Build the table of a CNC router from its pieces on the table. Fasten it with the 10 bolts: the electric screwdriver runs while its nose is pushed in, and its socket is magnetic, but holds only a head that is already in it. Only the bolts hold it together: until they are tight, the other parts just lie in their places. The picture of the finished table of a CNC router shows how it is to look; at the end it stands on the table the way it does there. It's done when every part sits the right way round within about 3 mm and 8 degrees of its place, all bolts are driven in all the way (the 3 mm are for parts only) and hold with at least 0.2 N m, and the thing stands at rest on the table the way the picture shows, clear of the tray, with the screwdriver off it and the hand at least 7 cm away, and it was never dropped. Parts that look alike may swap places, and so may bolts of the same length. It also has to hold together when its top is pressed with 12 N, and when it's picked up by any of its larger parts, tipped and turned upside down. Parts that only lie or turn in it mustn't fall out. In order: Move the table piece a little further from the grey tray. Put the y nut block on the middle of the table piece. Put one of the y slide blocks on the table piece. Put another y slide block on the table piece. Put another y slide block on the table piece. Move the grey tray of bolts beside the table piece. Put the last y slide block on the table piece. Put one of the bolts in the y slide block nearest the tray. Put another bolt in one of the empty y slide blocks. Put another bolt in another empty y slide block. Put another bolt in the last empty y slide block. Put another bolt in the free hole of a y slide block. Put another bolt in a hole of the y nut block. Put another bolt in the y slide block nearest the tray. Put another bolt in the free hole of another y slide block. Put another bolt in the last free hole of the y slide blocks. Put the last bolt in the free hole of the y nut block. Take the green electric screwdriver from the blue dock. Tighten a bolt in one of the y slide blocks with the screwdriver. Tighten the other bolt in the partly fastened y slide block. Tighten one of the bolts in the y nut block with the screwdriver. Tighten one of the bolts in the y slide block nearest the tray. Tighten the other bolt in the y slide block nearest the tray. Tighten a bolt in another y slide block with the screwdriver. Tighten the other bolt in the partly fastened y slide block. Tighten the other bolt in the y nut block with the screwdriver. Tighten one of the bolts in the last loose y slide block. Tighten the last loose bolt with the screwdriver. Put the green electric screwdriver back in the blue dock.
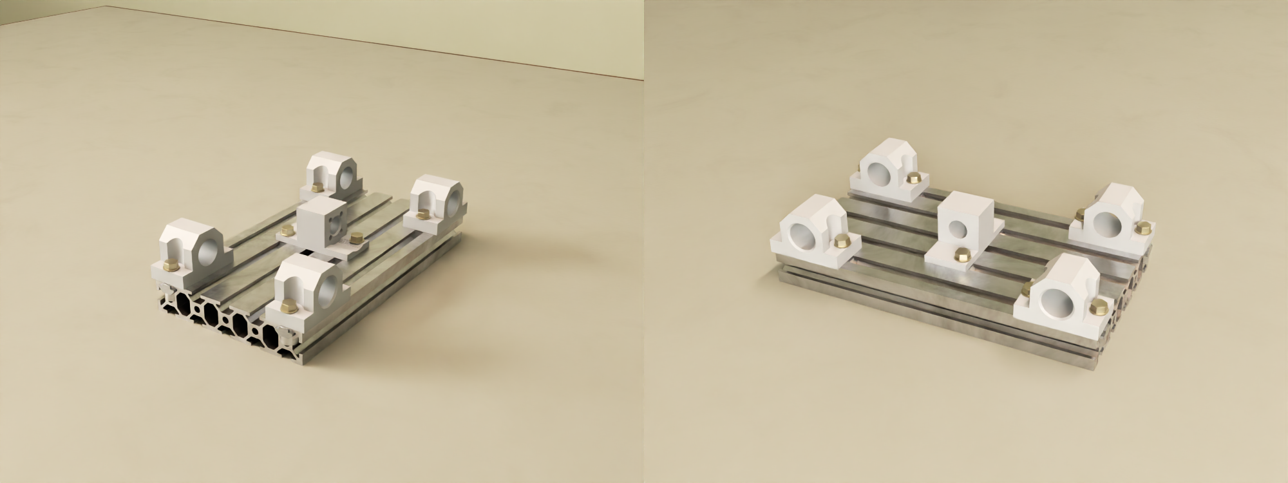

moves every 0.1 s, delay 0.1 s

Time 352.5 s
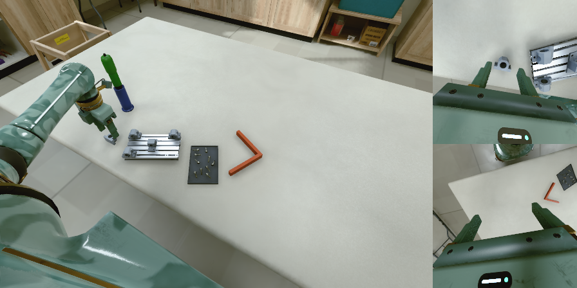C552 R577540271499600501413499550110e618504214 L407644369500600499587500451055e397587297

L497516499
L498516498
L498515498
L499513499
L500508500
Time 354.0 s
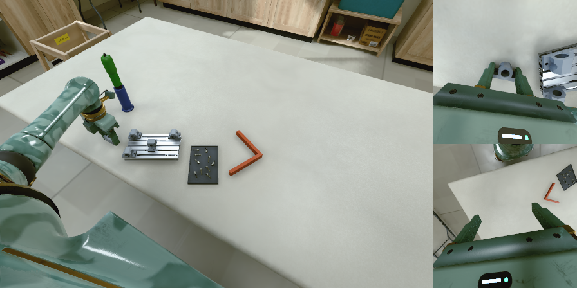C552 R577540271499600501413499550110e618504214 L406654369499600500587501450041e400590297

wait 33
L501499499
L501493499
L500485500500499500500e497498499
L500480500500496500500
L501481500500491500500
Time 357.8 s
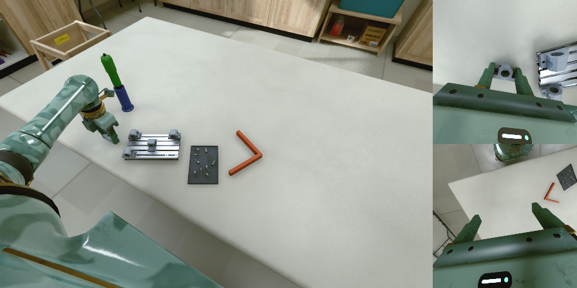C552 R577540271499600501413499550110e618504214 L406650368500600500587500451041e399590296

L501486500499483500500
L501491499499476499500
L501494499500473500500
L500497499500472500500
L500499500500472500500e503503500
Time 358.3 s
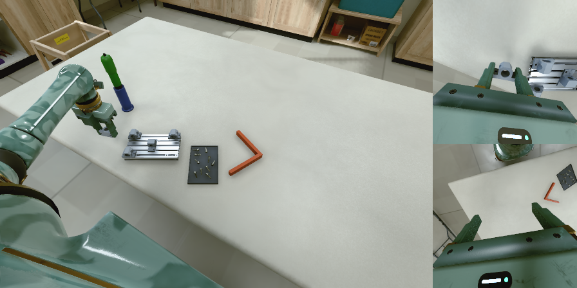C552 R576540271499600501413499550110e618504214 L407644368500600499599500483041e397588296

L500500500500472500500
L501502500500472500500
L500502500500473500500
L500502499500473500500
L501503499500472501500
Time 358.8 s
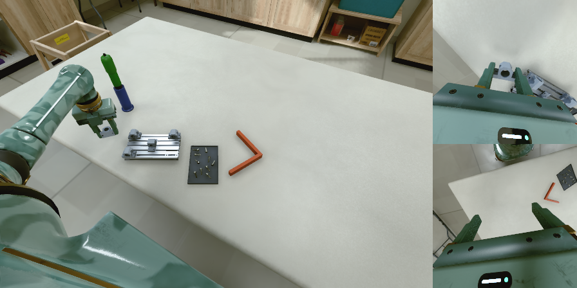C552 R576540271499600501413499550110e618504214 L406645369500600499593500536041e398589296

L501503499500472501500e504505499
L500502499500472500500
L500501500500472500500
L500502500500472500500
L500503500500472500500
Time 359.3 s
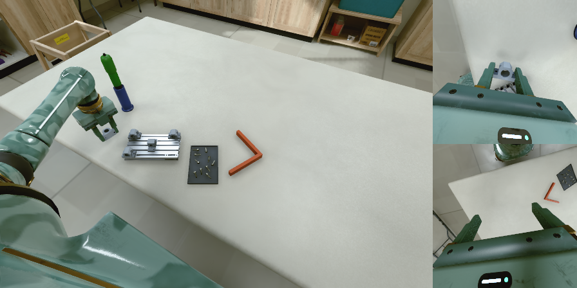C552 R576540271499600501413499550110e618504214 L406646369500600499562501578041e399590296

L500503500500472500500e505505499
L500502499500473500500
L500503499500472500500
L500503499500472500500
L501504500500473500500
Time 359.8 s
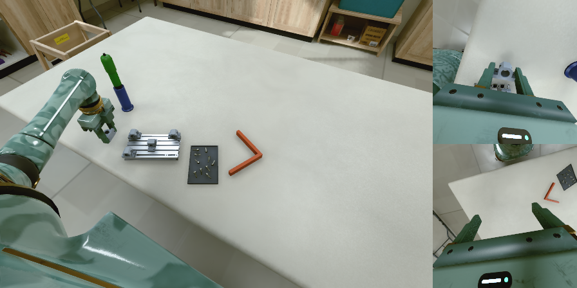C552 R576540271499600501413499550110e618504214 L406648368500600499513501599041e401592296

L501506500500476500500
L500508500500481500500
L500511500500489500500
L501513499
L501509499
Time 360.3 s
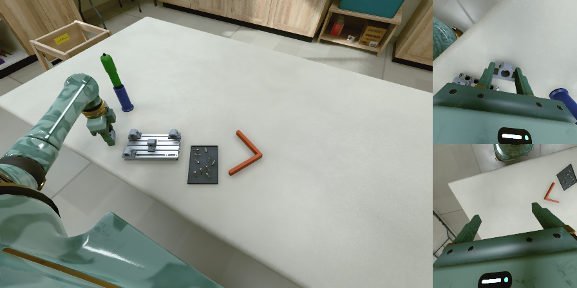C552 R576540271499600501413499550110e618504214 L406652368501600498474502597041e403594296

L500503500501500501500
hold
hold
hold
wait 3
L500502499499500500514
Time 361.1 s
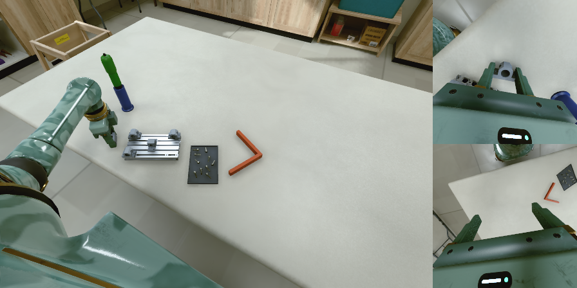C552 R576540271499600501413499550110e618504215 L406654368500600499474501597041e404595296

hold
hold
hold
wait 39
L499497500e502501500
L499490500
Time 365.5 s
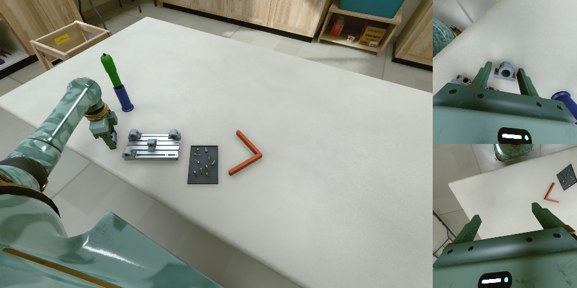C552 R576540271499600501413499550110e618504215 L406653368500600499474501597055e404595296

L500481500501500498500
L500475500502500495503
L501474501503500488500
L502479501505500479497
L502484500506500475500
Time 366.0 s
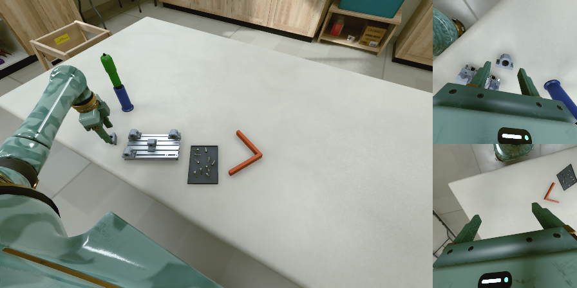C552 R576540271499600501413499550110e618504214 L406642368518598504474501597054e400593293

L501488499507500474500
L501491500507500474500e503505496
L501493500507500474500
L501498500507500477500
L501506500505500482500
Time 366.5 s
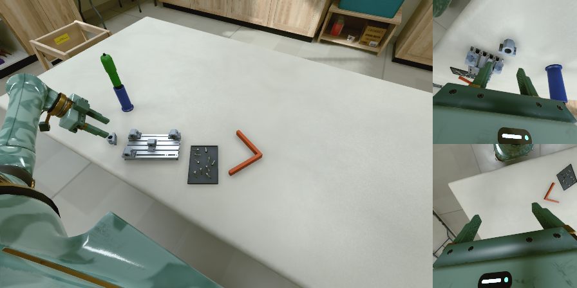C552 R576540271499600501413499550110e618504214 L407638368558580515474501597054e400594291

L501511500503500489500
L500513500
L500510499
hold
L500501500
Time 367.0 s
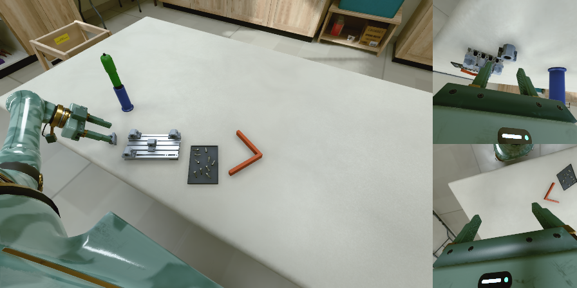C552 R576540271499600501413499550110e618504214 L408643368569570518475501597054e402595294

hold
hold
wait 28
L499500499
L498505499
L497511499
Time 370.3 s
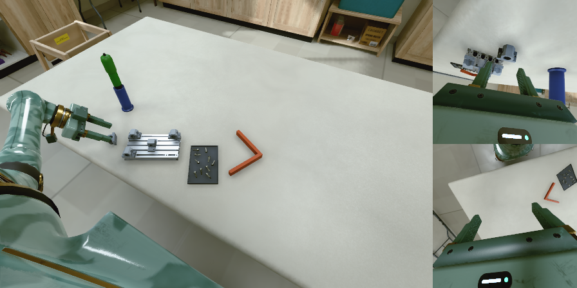C552 R576540271499600501413499550110e618504214 L407643368569571518474500597054e403595294

L498513499
L500513499
L500513499
L500512499
L500507499
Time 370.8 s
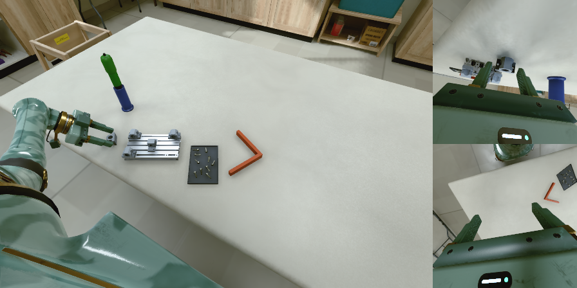C552 R576540271499600501413499550110e618504214 L407651368569570518474501597054e404594297

hold
hold
L500499500500500500460
L500500500500500500460
L499500500500500500460
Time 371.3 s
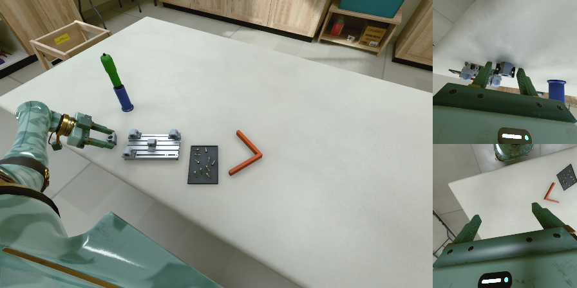C552 R576540271499600501413499550110e618504214 L407652368569570518474500597041e404594297

L499500499500500500490
L500500499500500500490
L500500499500500500490
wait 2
L500500500
hold
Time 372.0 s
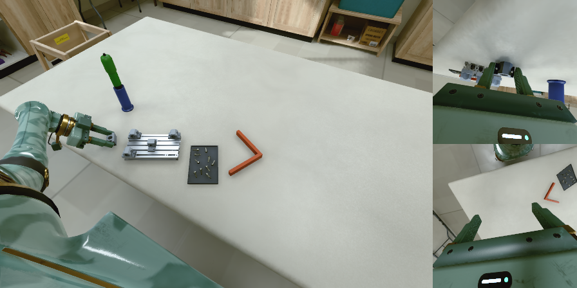C552 R576540271499600501413499550110e618504214 L407652368569570518474501597041e404594296

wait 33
L500497500
L500489500
L500482500501501501500
L500479499502504503500
L502479498505508507500
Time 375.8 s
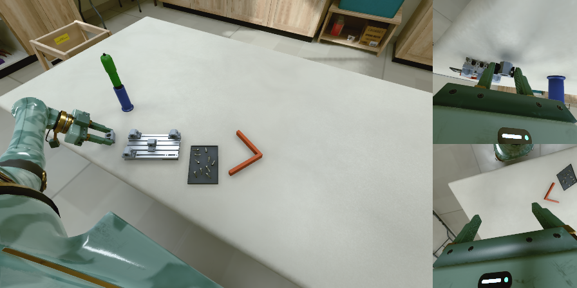C552 R576540271499600501413499550110e618504214 L407646368568571518476499597041e403595294

L505483497510513512500
L510487494513517516500e503511483
L517489491514518518500
L525488490514518518500
L533485488514519517500
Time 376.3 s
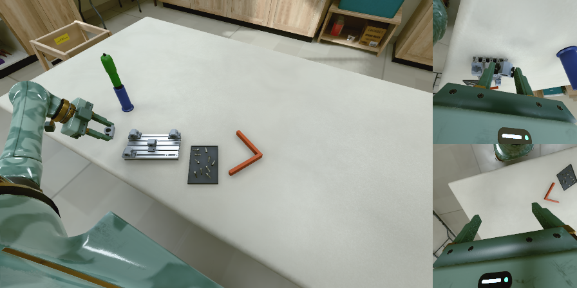C552 R577540271500600501413499550110e618504214 L413638365550585518506476597041e404601283

L537484487513519517500
L535485487513518517500e508510485
L533488489514518517500
L533492490514519517500
L533496490514519518500
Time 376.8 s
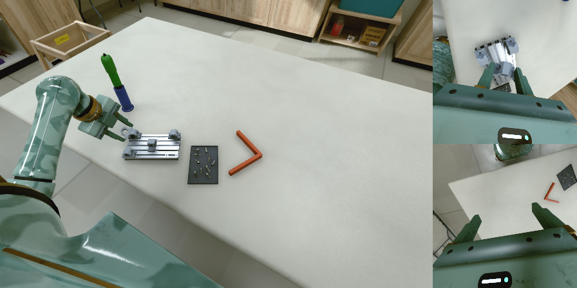C552 R576540271500600501413499550110e618504214 L431631359528592528549461578041e408606275

L531501490514518518500e514511486
L531505489514518518500
L531508489514518518500
L531510490514518518500
L531511490514519517500
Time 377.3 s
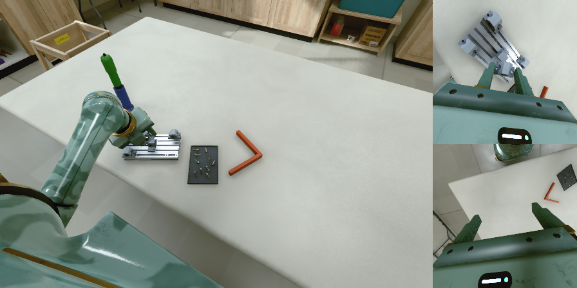C552 R576540271499600501413499550110e618504214 L447632353510589544581467548041e412610268

L528510491514519517500
L521507495514518518500
L514507498514517517500e489494497
L509509499512515514500
L506512499509512511500
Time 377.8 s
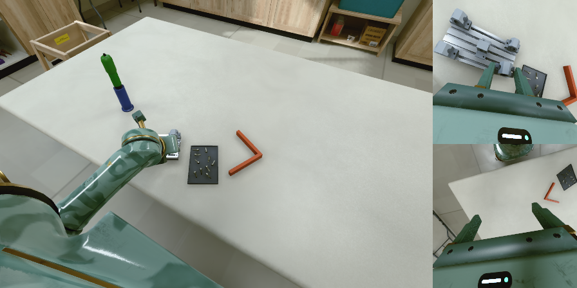C552 R576540271499600501413499550110e618504214 L462638350500575566599493508041e408609264

L503515499
L500514499501501501500
hold
L499501500500500500500
hold
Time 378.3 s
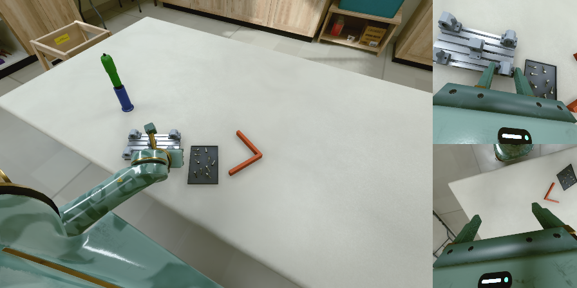C552 R576540271499600501413499550110e618504214 L463644349500571570600500500041e407608264

L500500500
hold
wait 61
L500501500
L500505501501499500500
L501506502
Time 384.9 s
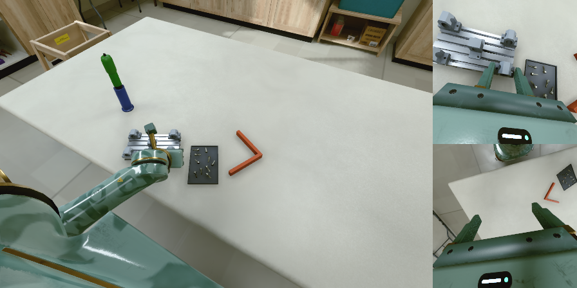C552 R576540271499600501413499550110e618504214 L463644350500571570600500500041e407608264

L501505501
L500503500
hold
hold
L500501499500500500500
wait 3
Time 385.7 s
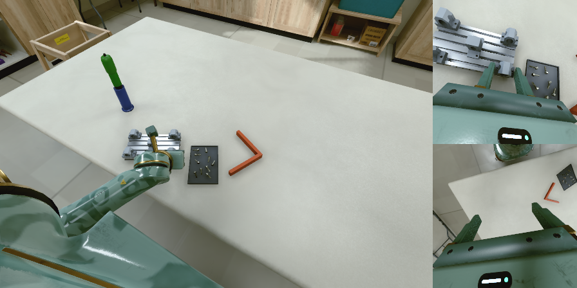C552 R577540271499600501413499550110e618504214 L463646350500570571600500501041e407608264

hold
hold
hold
hold
hold
hold
hold
hold
hold
hold
hold
hold
hold
hold
hold
hold
hold
hold
hold
hold
hold
hold
hold
hold
hold
hold
hold
hold
hold
hold
hold
hold
hold
hold
hold
hold
hold
hold
hold
hold
hold
hold
hold
hold
hold
hold
hold
hold
hold
hold
hold
hold
hold
hold
hold
hold
hold
hold
hold
hold
L499501500
hold
L499502500
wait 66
L499502500500500500514
L499502500500500500512
hold
hold
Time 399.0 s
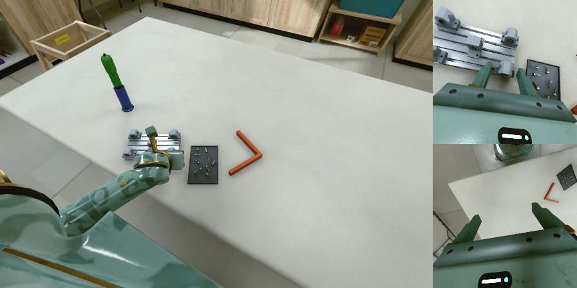C552 R576540271499600501413499550110e618504214 L463646350499570571600500501053e407608264

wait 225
L499497500
L499490500
L500482500
L501476500500500500460
L501472500
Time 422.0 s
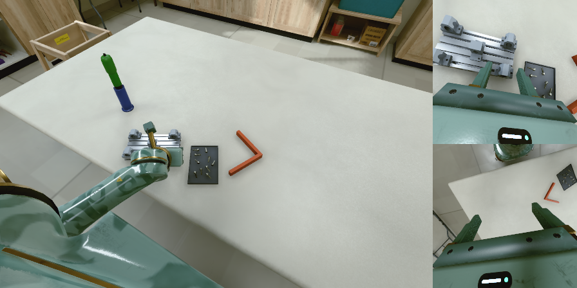C552 R577540271499600501413499550110e618504214 L463641350500570571600500501053e407608264

L500471500
L499475501
L500481501
L499488501
hold
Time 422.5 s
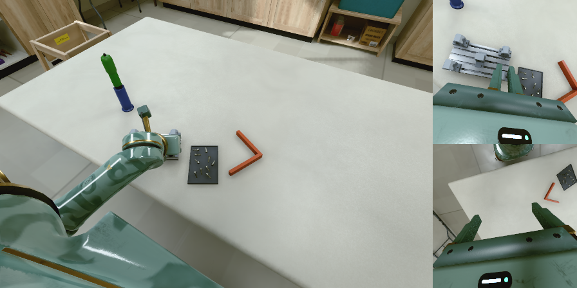C552 R577540271499600501413499550110e618504214 L463628350500570571600500500013e408608266

hold
hold
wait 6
B503507500
B508521500
B512535499
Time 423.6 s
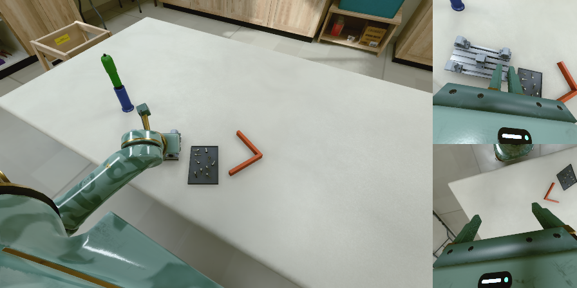C552 R576540272499600501413499550110e615504218 L462627352500570572600500500013e405608270

B516544499
B518548499
B517546499
L501499499 B514538500
B510527500
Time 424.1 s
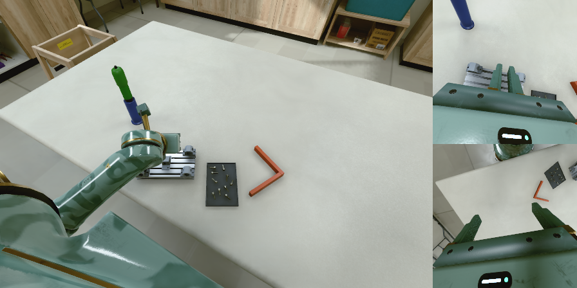C553 R578539277500600500413499549110e621503220 L463627355499570571600500502013e410607269

B504512500
hold
hold
hold
hold
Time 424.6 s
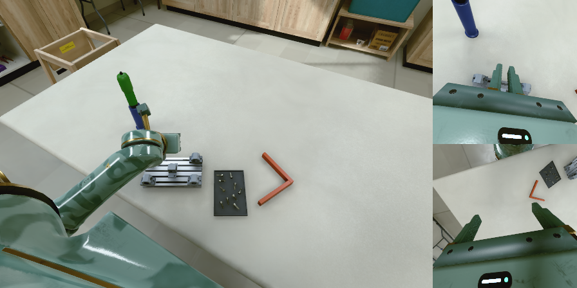C552 R578536275499600501412499548110e621500220 L462624352498570571600500503013e409604267

hold
hold
hold
hold
hold
